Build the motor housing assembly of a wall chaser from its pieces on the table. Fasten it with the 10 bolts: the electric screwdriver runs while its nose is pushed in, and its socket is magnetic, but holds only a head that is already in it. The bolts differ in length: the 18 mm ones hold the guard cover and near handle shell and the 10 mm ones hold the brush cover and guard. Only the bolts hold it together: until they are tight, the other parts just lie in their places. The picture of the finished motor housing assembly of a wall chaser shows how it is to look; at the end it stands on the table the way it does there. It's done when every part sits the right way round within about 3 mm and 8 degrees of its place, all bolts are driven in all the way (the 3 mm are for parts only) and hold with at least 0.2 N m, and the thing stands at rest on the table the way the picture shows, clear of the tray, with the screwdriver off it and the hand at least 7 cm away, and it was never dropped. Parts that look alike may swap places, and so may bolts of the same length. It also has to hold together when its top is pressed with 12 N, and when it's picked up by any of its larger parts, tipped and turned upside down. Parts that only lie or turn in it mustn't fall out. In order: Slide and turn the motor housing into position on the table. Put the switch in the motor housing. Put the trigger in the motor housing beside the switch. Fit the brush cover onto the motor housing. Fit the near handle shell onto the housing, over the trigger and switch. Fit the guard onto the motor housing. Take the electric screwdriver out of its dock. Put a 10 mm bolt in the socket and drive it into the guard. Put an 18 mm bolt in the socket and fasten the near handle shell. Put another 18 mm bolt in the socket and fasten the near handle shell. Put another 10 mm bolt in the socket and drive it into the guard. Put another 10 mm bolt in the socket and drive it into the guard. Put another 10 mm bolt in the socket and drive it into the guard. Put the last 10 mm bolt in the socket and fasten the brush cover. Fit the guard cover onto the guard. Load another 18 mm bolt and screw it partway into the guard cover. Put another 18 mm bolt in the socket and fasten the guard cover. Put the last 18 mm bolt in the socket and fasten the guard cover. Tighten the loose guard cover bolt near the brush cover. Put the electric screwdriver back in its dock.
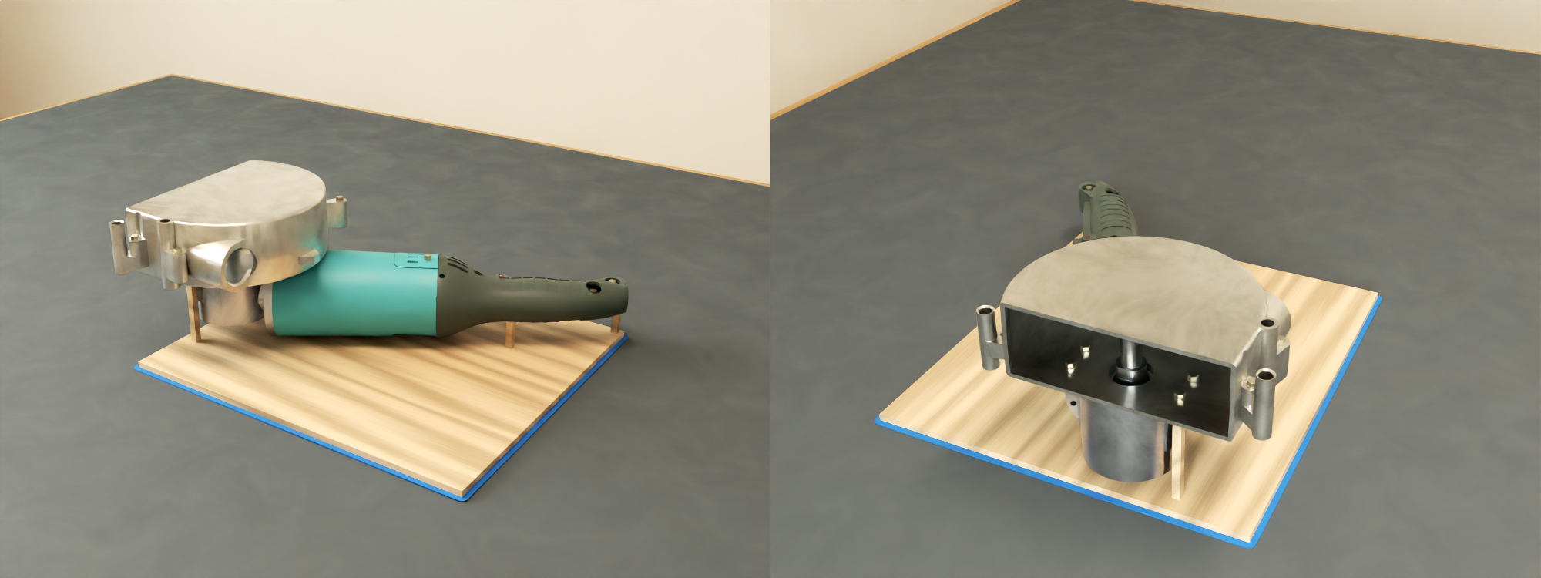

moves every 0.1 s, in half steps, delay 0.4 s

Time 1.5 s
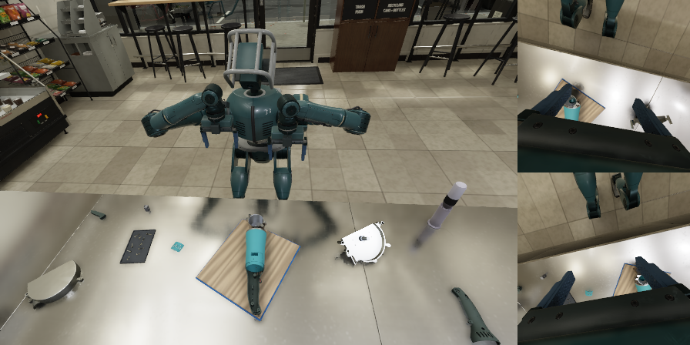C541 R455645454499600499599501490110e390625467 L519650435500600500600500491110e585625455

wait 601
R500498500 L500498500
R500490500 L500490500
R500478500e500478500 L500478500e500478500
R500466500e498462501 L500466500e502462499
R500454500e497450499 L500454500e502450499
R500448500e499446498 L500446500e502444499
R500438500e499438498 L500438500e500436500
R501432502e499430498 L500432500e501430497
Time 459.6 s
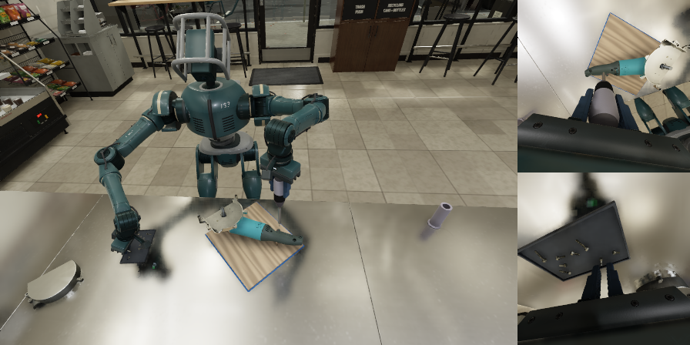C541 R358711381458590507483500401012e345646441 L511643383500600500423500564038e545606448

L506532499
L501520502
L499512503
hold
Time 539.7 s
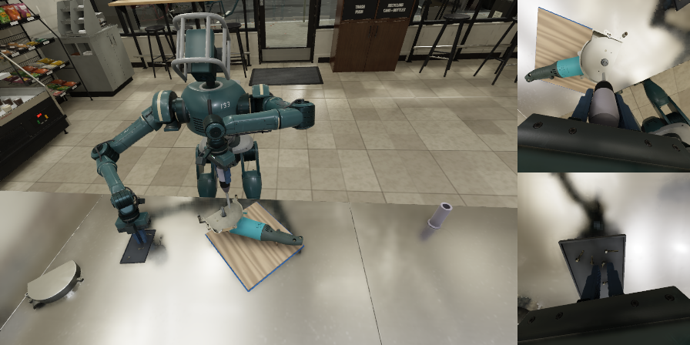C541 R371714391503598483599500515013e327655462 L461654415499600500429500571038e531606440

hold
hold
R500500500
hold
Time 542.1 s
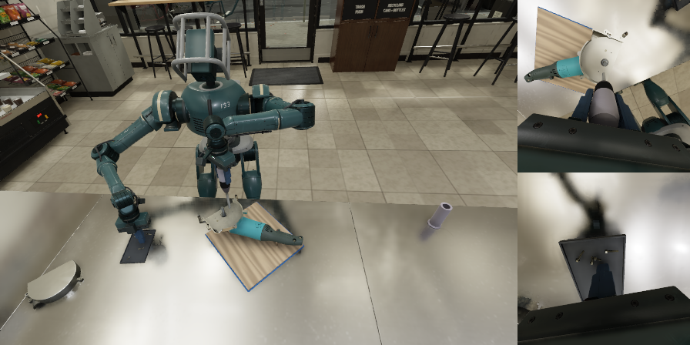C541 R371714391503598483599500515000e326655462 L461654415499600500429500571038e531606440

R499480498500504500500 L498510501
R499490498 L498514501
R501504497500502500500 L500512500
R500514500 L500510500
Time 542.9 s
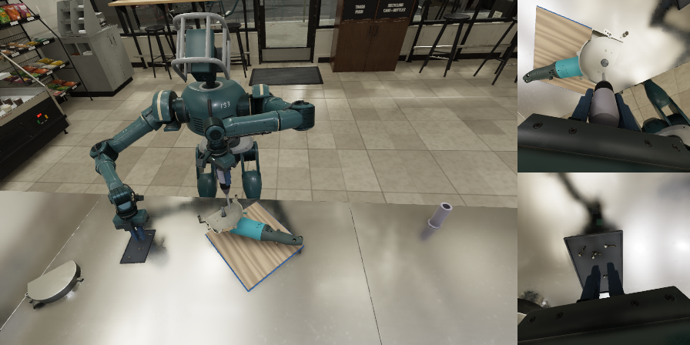C541 R370709391502598482599500513014e326653462 L460656415500600500429500571038e531607439

L500510500
hold
L500510500
hold
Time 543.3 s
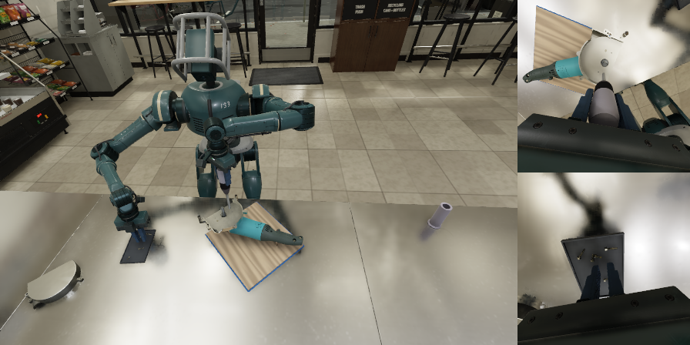C541 R370712391502598483599500513014e326654462 L460656415500600500429500571038e531607439

hold
L501510502
hold
hold
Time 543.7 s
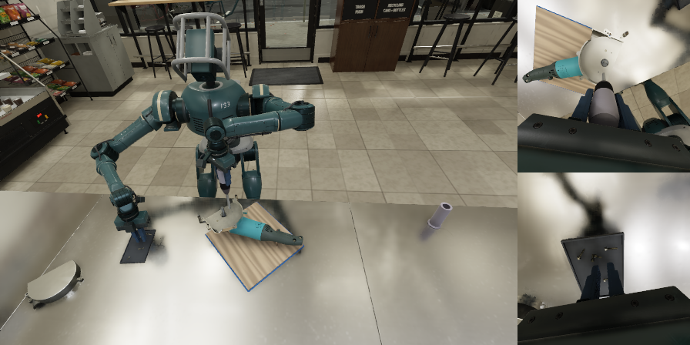C541 R370711391502598482599500513014e326654462 L460656415500600500429500571038e531607439

L500512500
hold
hold
hold
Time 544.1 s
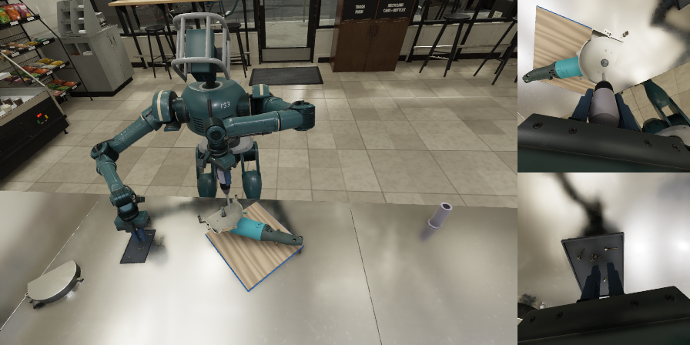C541 R370711391502598482599500513014e326654462 L461656415499600499429500571038e532607439

hold
hold
hold
hold
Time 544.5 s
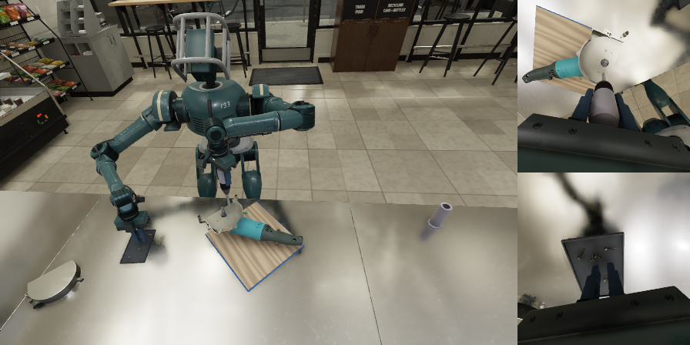C541 R370711391502598482599500513014e326654462 L461656415500600500429500571038e532608439

hold
L500510500
hold
L500510500
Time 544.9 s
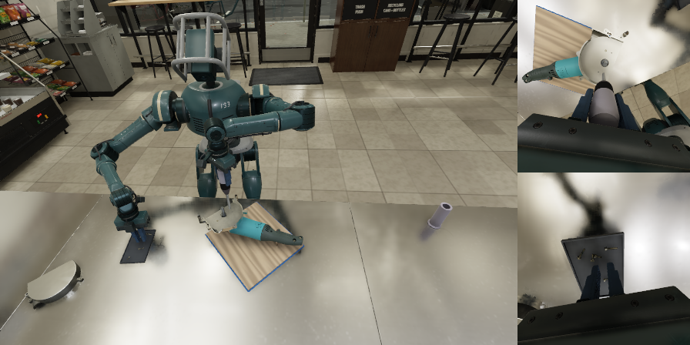C541 R370711391502598482599500513014e326654462 L461656415500600500429500571038e532608439

hold
hold
hold
hold
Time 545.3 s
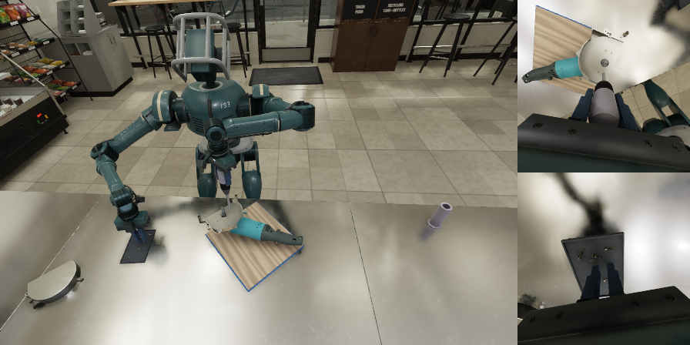C541 R370711391502598482599500513014e326654462 L461657415499600500429500571038e532608439

hold
hold
hold
hold
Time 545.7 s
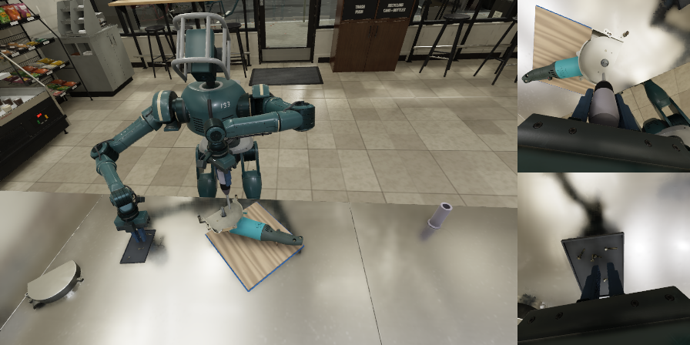C541 R370711391502598482599500513014e326654462 L461657415500600500429500571038e532608439

hold
L501510502
hold
hold
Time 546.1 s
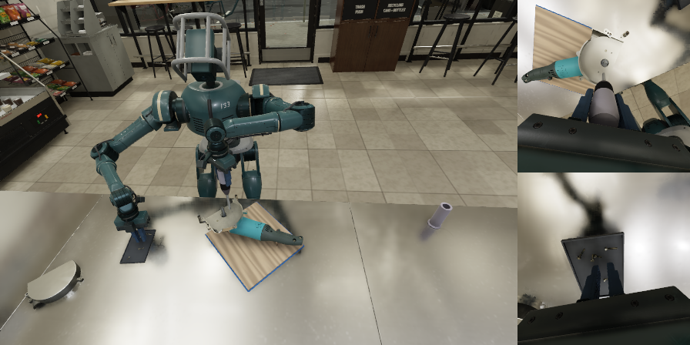C541 R370711391502598482599500513014e326654462 L460657415500600500429500570038e532608439

hold
hold
hold
hold
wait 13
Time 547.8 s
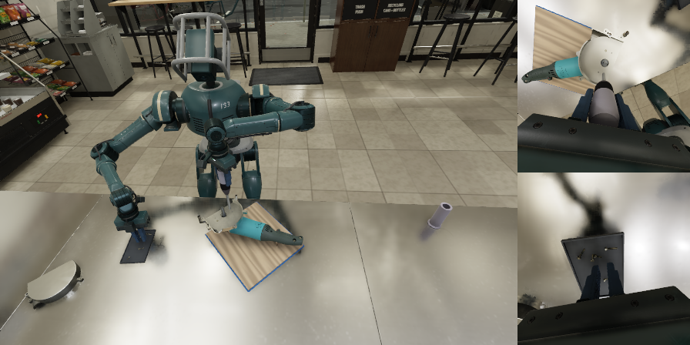C541 R370711391502598482599500513014e326654462 L461657415499600499429500571038e532608439

hold
hold
hold
hold
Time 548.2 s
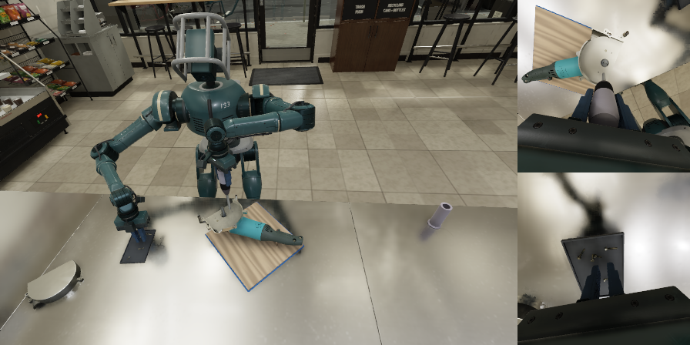C541 R370711391502598482599500513014e326654462 L461657415499600499429500571038e532608439

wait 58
L500506500
L500500500
L500488500
L500478500
L500462500
L500446500
L500452500
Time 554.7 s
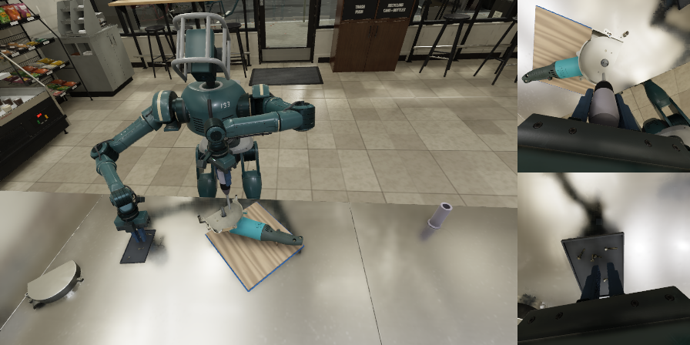C541 R370711391502598483599500513014e326654462 L461656415499600500429500571038e532608439

L500464500
L501480502
hold
hold
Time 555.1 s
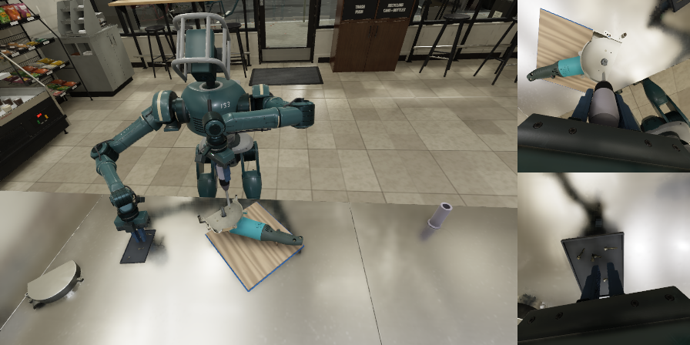C541 R370711391502598483599500513014e326654462 L461649415499600500429500571038e531605440

hold
hold
hold
hold
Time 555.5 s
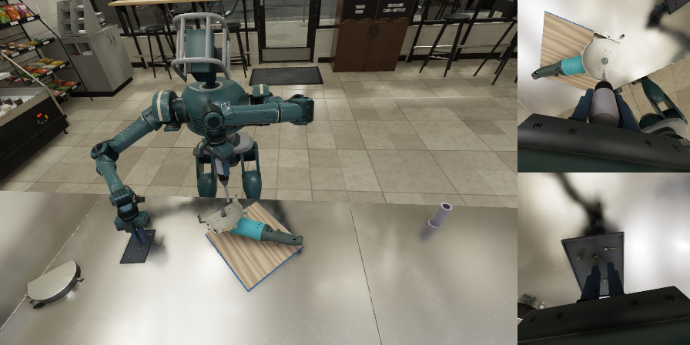C541 R370711391502598483599500513014e326654462 L461645415499600500429500571038e530603441

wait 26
L500496500
R500494500 L500490500
R500488500500502500500 L501484502
R500476500501508497500 L510472502
R500466500503518497500 L521462502
R499456498505532497500 L538454502
R499450498509546496500 L554450504e537480527
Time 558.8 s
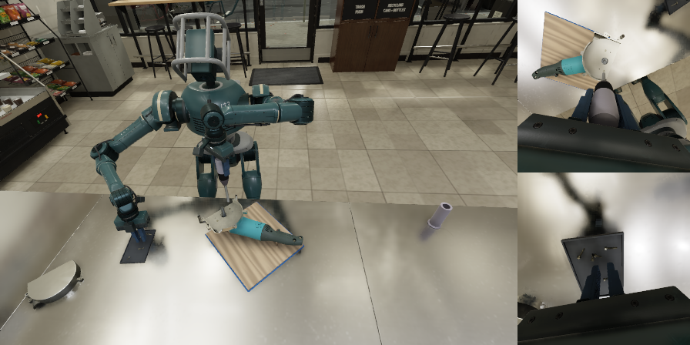C541 R371711391502598483599500512014e326654462 L461644415499600500429500571038e530602441

R497446497511558495500 L573456506e553472544
R495446494511564495500 L586466509
R493448490511566495500 L595476509e566490553
R493450485512566497500 L599484510e566492558
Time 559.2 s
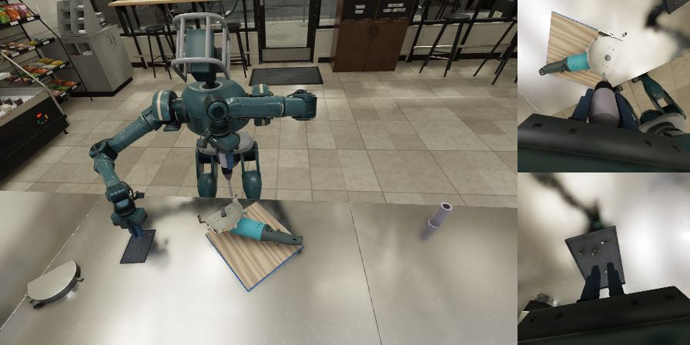C541 R370703391501599485600498495014e326652461 L466636415499600500429500571038e533600443

R492454484512562497500 L602490511
R495462485508552498500 L600496511
R497474488506536499500 L598502508e554518555
R497484493504522500500 L592506508e546510556
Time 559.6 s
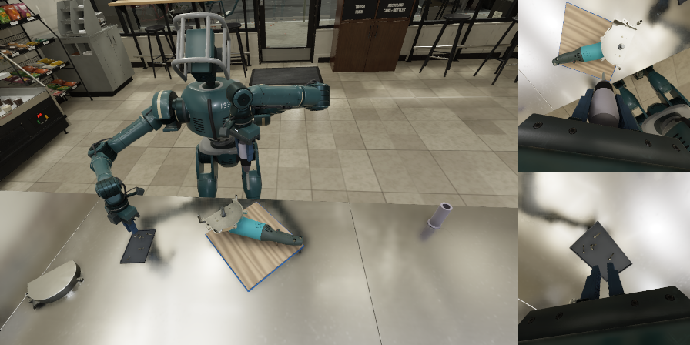C541 R369692389500600493587496450014e329649457 L485630417499600500429500571038e545597452

L578504506
R497498499500504500500 L562504505
L541504503
L523500503
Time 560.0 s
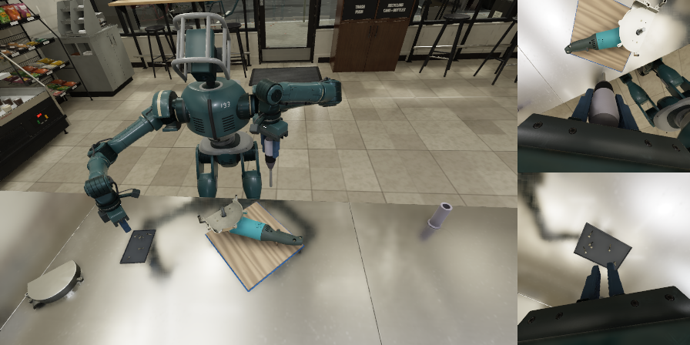C541 R368685386500600499565500424014e332647452 L506630419499600500429499571038e558599464

R500500500 L509498500
hold
hold
hold
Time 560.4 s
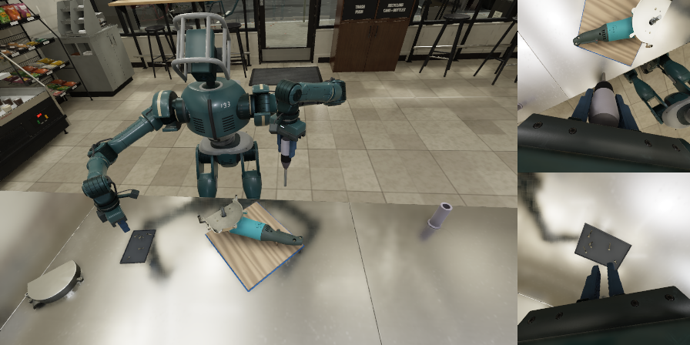C541 R368684386500600499563500422014e333647451 L518631420499600500430499571038e565603472

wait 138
R499500498
R497504493498498501500
R493508485495496503503
R487520471492492506500
R481534458488488508494
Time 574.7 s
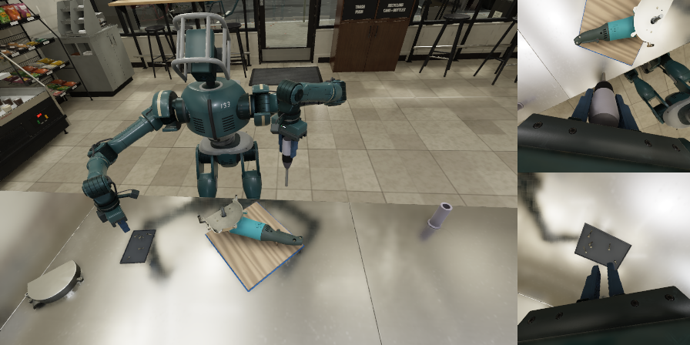C541 R368684386500600499563500422014e333647451 L518631420499600500429500571038e565603472

R477548449483486510500
R477558449481484511497
R482564460483486510500
R487564473486488508500
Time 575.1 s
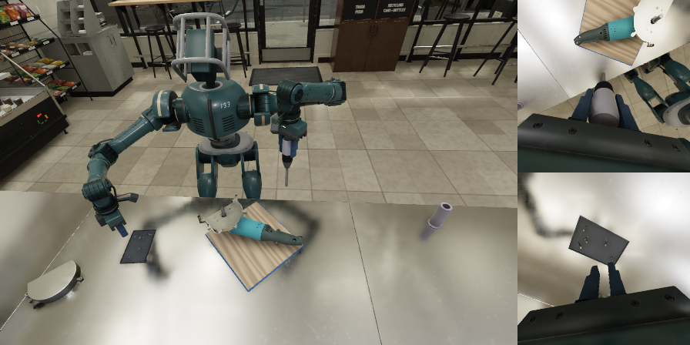C541 R365687381497600495566498425016e334647450 L518631420499600500430500571038e565603472

R494556487490492507500
R497548495
R500538500498498501500
R500528500
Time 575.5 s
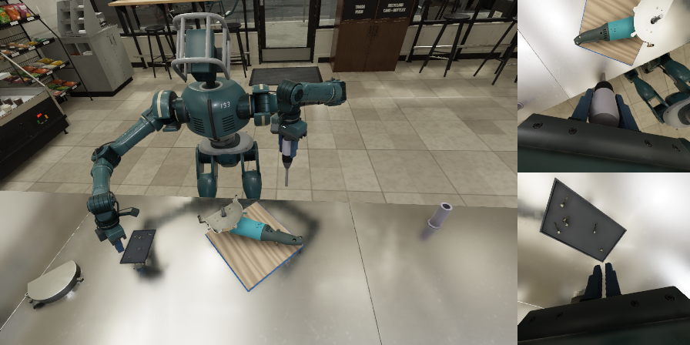C541 R361700372491598483574495433008e335650450 L518631420499600500430500571038e565603472

R502518499
R502510499
hold
hold
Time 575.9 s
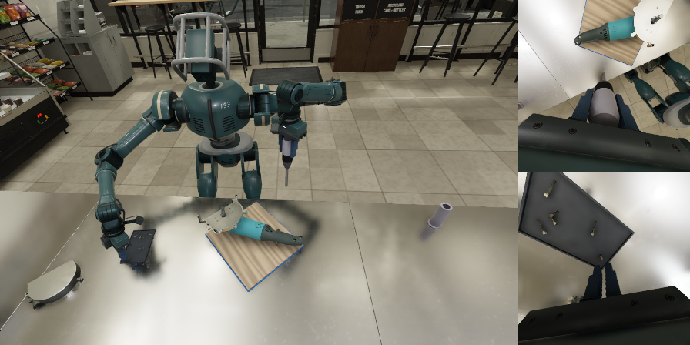C541 R361709371489597479576495435008e336654451 L518631420499600500429500571038e565603472

hold
hold
hold
hold
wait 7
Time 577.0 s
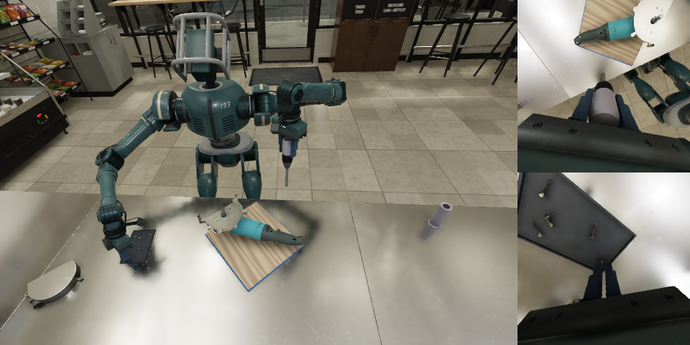C541 R361711371489597479576495435008e337655451 L518631420499600500429500571038e565603472

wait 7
R500504500
R499506503
R499510503
R499510503
R500510500
R500508500
hold
R501502502500500500497
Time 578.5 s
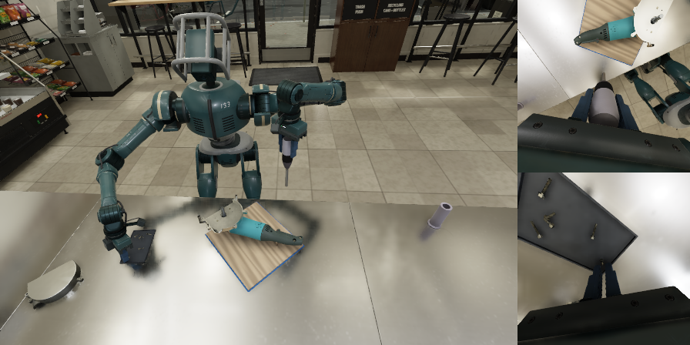C541 R361712371489597479576495435008e336655451 L518631420499600500430500571038e565603472

hold
hold
R500502500500500500504
hold
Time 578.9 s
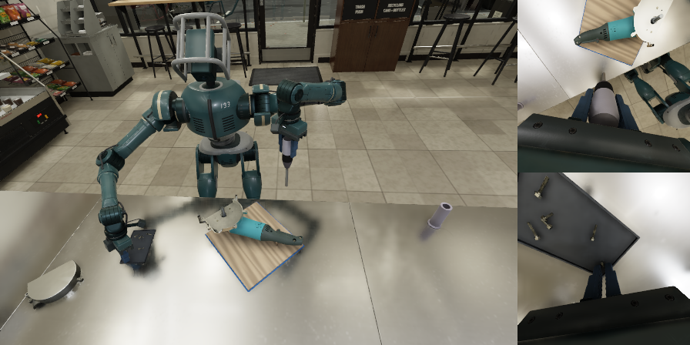C541 R361713371489597479576495435008e337656451 L518631420499600500430500571038e565603472

hold
hold
R498502501500500500504
hold
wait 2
